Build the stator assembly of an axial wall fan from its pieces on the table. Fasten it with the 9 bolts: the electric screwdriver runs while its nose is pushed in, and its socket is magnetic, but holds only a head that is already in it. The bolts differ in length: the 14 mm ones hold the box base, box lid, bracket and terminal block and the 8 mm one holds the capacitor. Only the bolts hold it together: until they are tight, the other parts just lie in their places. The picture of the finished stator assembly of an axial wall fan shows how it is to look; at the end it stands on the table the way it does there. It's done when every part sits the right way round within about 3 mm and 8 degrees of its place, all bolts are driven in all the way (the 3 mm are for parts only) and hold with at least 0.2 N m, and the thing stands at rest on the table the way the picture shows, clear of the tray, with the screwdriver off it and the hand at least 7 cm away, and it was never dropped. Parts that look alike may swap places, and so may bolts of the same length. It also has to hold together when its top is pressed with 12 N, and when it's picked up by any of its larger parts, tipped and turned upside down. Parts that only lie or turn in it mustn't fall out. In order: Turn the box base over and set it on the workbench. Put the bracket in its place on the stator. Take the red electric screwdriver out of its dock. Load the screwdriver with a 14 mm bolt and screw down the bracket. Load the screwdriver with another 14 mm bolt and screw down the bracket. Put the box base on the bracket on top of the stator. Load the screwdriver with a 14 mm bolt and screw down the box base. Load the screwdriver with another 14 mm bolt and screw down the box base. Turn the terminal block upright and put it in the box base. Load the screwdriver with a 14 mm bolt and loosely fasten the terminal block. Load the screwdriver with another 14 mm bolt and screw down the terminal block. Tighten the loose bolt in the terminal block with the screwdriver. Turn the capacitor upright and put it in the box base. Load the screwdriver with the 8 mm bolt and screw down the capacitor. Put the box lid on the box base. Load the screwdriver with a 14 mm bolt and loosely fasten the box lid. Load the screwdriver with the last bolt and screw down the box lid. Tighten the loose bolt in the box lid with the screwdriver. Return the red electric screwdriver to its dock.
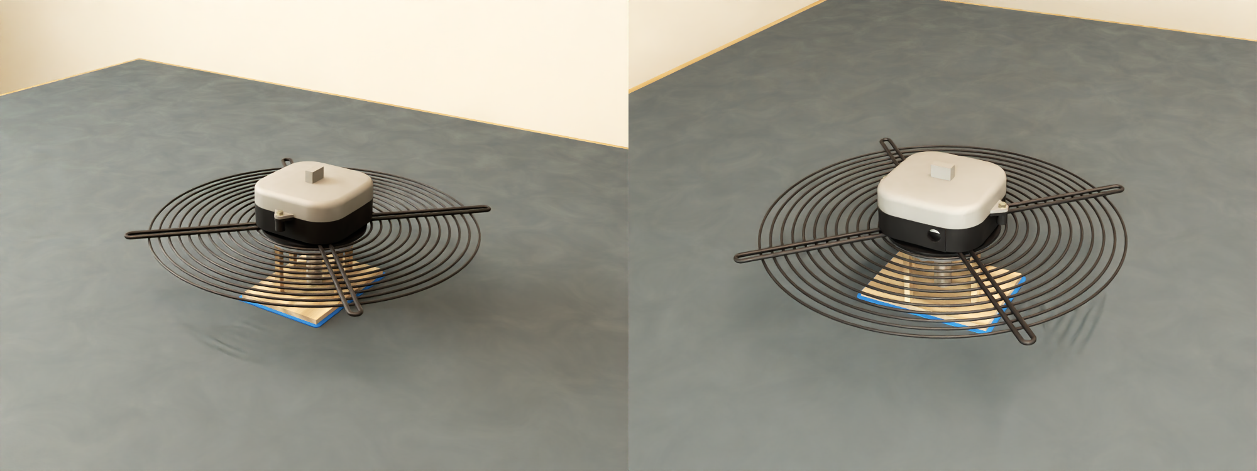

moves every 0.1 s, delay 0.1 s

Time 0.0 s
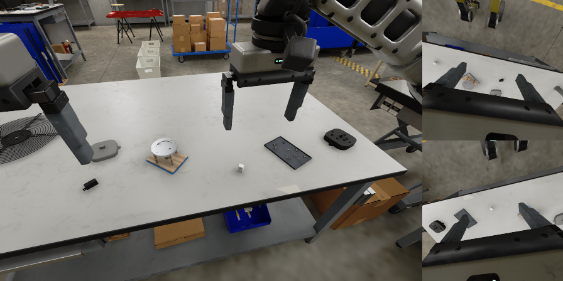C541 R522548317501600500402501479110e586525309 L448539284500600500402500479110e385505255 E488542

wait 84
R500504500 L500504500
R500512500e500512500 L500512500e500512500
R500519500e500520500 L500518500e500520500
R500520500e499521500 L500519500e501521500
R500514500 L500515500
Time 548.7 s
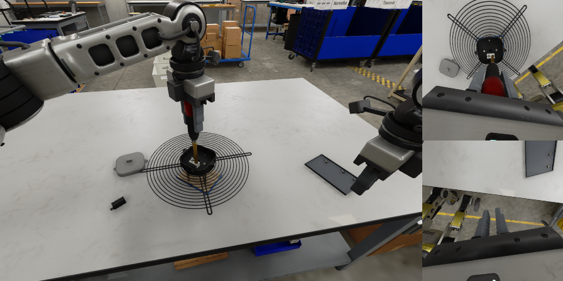C539 R576576304500600499587500550014e626533254 L490565342501600500563500422035e430524303 E500540

L500503499
L500504500
L500505500
hold
hold
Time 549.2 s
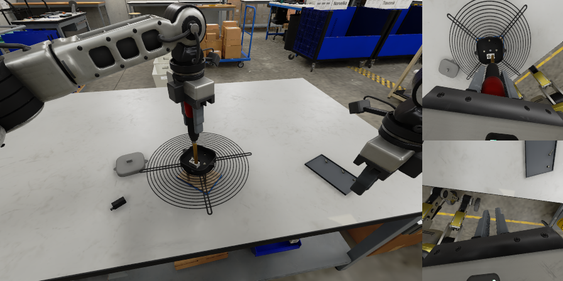C539 R576576304500600499587500550014e626533255 L490565342501600501563500422035e430524303 E500540

hold
hold
hold
L500504500
L500504500
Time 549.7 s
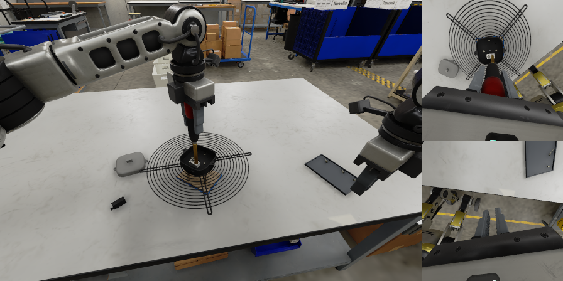C539 R576576304500600499587500550014e626533254 L490566342501600500563500422035e430524303 E500540

hold
hold
hold
hold
hold
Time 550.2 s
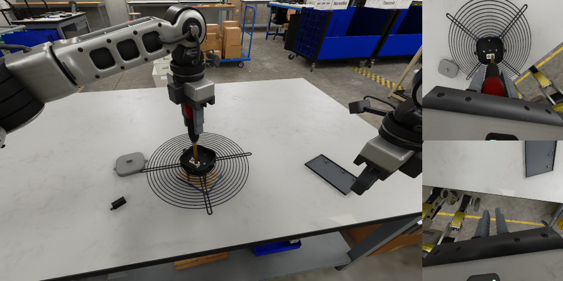C539 R576576304500600499587500550014e626533255 L490566342501600501563500422035e430524303 E500540

hold
hold
hold
L500504500
hold
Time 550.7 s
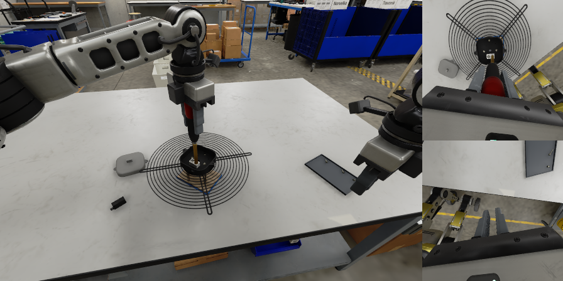C539 R576576304500600499587500550014e626533255 L490566342501600501563500422035e430524303 E500540

L500505500
hold
hold
hold
hold
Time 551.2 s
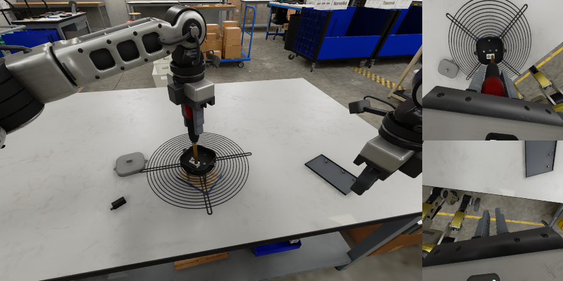C539 R576576304500600499587500550014e626533255 L490566342501600501563500422035e429524303 E500540

hold
L500505501
hold
hold
L500504500
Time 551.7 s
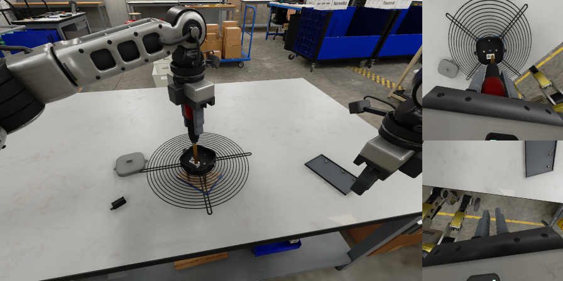C539 R576576304500600499587500550014e626533255 L490566342501600500563500422035e430525303 E500540

hold
L500505500
hold
hold
hold
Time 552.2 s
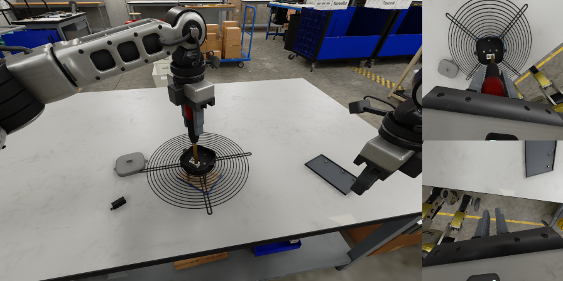C539 R576576304500600499587500550014e626533255 L490567342501600501563500422035e429525303 E500540

hold
hold
hold
hold
hold
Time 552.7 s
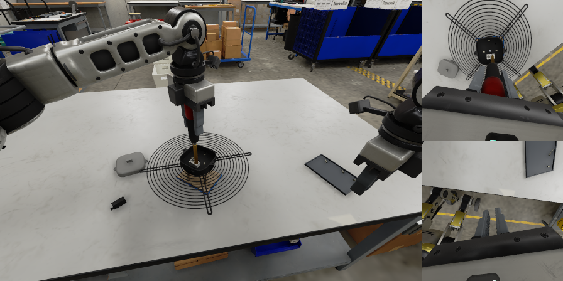C539 R576576304500600499587500550014e626533255 L490567342501600501563500422035e429525303 E500540

L500505501
hold
hold
L500504500
hold
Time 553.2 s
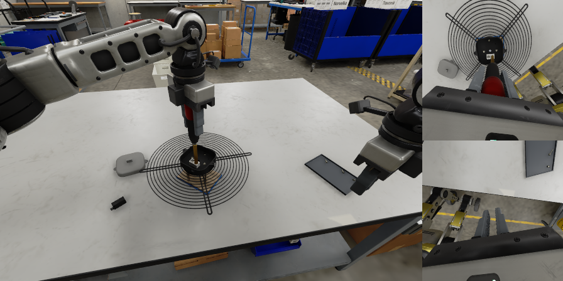C539 R576576304500600499587500550014e626533255 L490567342501600500563500422035e429525303 E500540

L500505500
hold
hold
hold
hold
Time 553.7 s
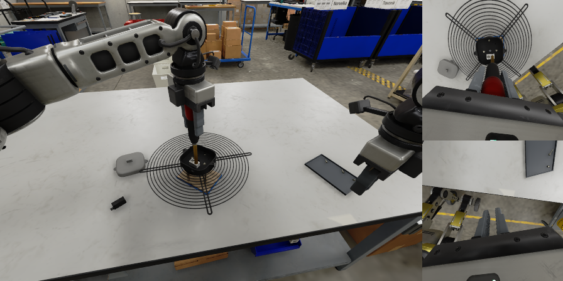C539 R576576304500600499587500550014e626533255 L490567342501600501563500422035e429525303 E500540

hold
L500505500
hold
hold
hold
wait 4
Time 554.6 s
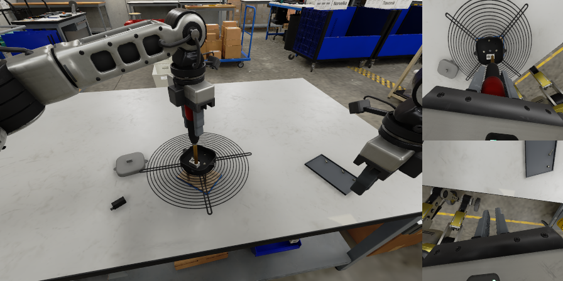C539 R576576304500600499587500550014e626533255 L490567342501600501563500422035e429525303 E500540

hold
hold
hold
hold
hold
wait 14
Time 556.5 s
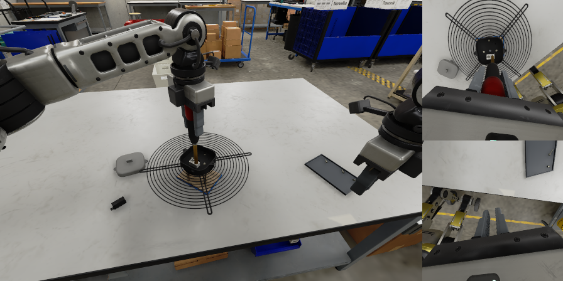C539 R576576304500600499587500550014e626533255 L490567342501600501563500422035e429525303 E500540

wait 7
L500504500500498500500
L500502500500493500500
L500500500500492500500
L499499500499495500500
L500496500
L500489500
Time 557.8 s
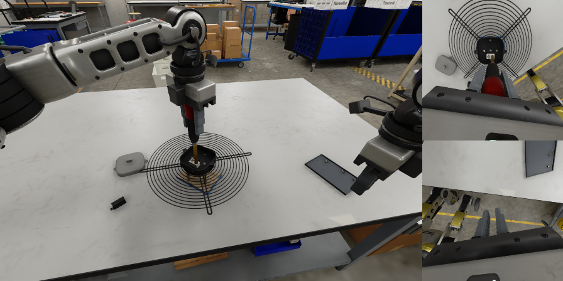C539 R576576304500600499587500550014e626533254 L490566342501600501569500428035e429524303 E500540

L501485499
L501488499
hold
hold
hold
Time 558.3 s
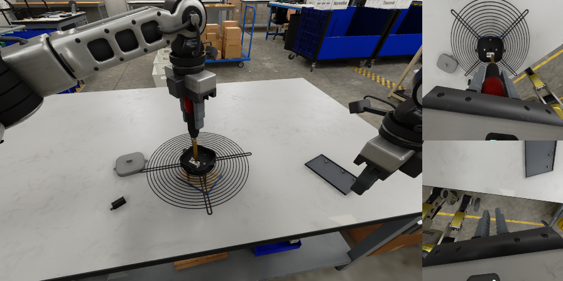C539 R576576304500600499587500550014e626533254 L490562342501600500569499428035e430522303 E500540

hold
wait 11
L500493500
L499482500
L491476498e494482496
L478478494501498501500e480480492
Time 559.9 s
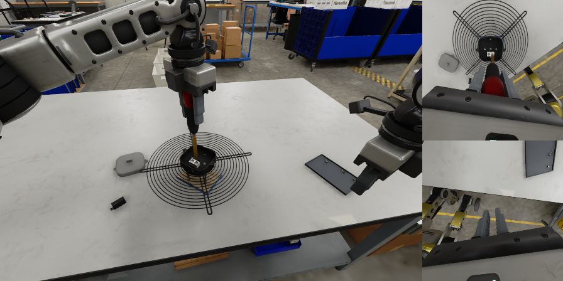C539 R576576304500600499587500550014e626533254 L489557342501600500569499428035e431521303 E500540

L465485491501496500500e468482487
Re500500500 L457492489500496500500
L454497489499495500500
L454499490499495500500
L455500489499495500500
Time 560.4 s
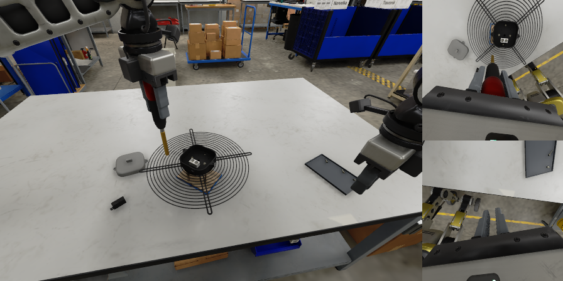C539 R576576304500600499587500550014e626532254 L469552337501600501575500433035e414514296 E500540

L456498487500496501500
L456497486500496501500
L456497486500495500500
L455498486500495500500
L454499485500495500500
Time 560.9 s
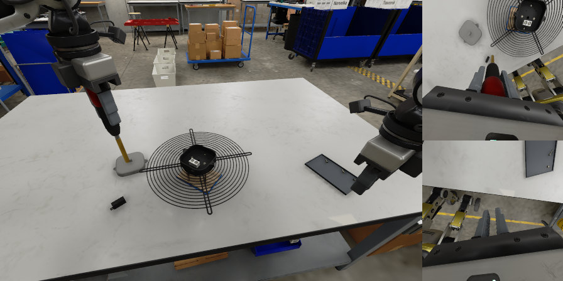C539 R576576304500600499587500550014e626532254 L444552330501600501580500440035e395516284 E500540

L453499486499495500500
L453499488499496500500
L454498489500496501500
L454498489500495501500
L454498488500495501500
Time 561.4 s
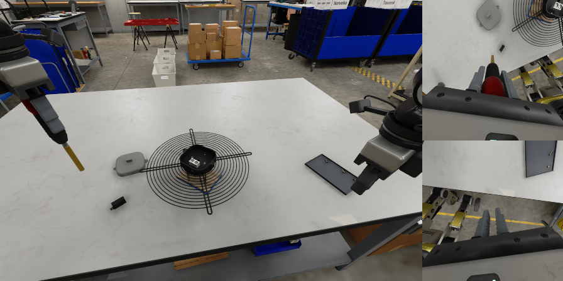C539 R576576304500600499587500550014e626532254 L419551323500600501585500447035e381520268 E500540

L455499488500495500500
L456499488500495500500
L457498489500496500500
L464498491500497500500
L475498494500498501500
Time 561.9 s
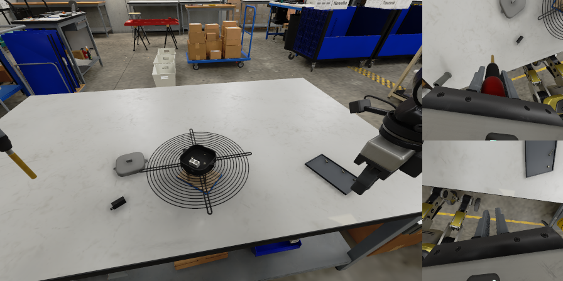C539 R576576304500600499587500550014e626532254 L395551317501600501589500454035e374524254 E500540

L487498497500498501500
L495498499
L499498500500500500500
hold
L501499500
hold
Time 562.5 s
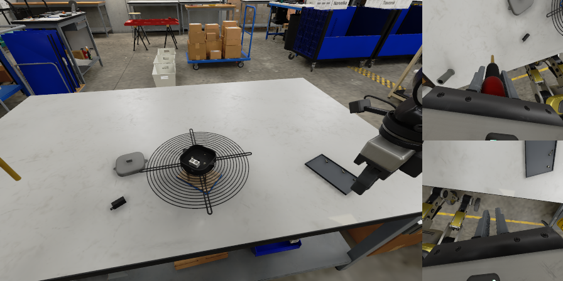C539 R576576304500600499587500550014e626532254 L390550316500600501590500456035e373524251 E500540

hold
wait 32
R499500501500499500500 L499499498 B500500505
R496500504500498500500 L496499494500499500500 B500500515
R491500507500497500500 L490499489500497500500 B500500526
R487500510500496500500 L486499484500496500500 B500500536
